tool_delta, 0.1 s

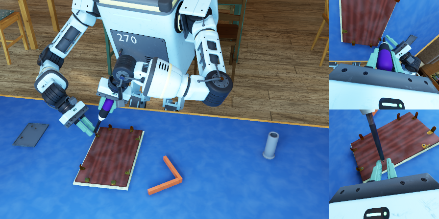R -296 809 971, 68 66 -32, -42 0 -91, 16. L -216 667 936, -42 88 21, -91 -41 -8, 32. Base. Camera 878, 0 59 81, 100 0 0

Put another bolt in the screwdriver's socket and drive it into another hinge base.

R499500500500500500499 L500501499500500500468
